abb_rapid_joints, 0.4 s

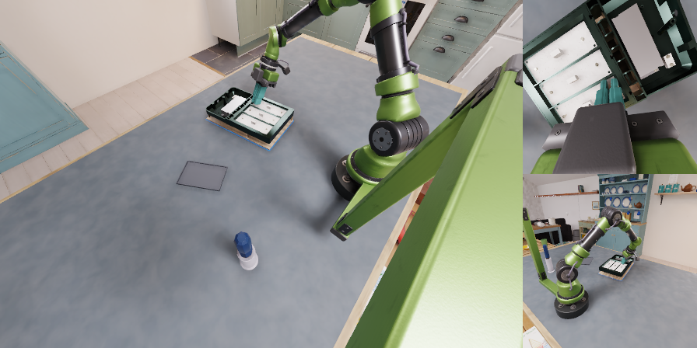R joints 28 41 20 90 -2 62 -118, 478 -28 69, 7 41 -91, 98 -18 0, 6. Camera 27 448 533, 36 -41 -84, -75 -67 0
MoveAbsJ [28.4,40.6,20.2,89.8,-2.3,62.5,-118.4], vmax, fine, tool0;
g_MoveTo 6.1;

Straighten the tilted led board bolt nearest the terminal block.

MoveAbsJ [22.3,39.0,16.3,89.5,-7.6,61.9,-111.6], vmax, fine, tool0;
g_MoveTo 0.0;
